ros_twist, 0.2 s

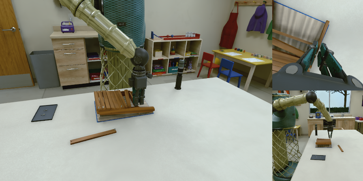R 722 80 85, 0 0 -100, 96 27 0, 12. Base. Camera 1463 4 517, -89 8 -45, 8 100 2

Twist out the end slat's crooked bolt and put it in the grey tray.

twist: {linear: {x: -0.001, y: 0.005, z: -0.011}, angular: {x: 0.00, y: 0.00, z: 0.00}}
gripper: {position: 0.012}
cmd_vel: {linear: {x: 0.000, y: 0.000}, angular: {z: 0.00}}
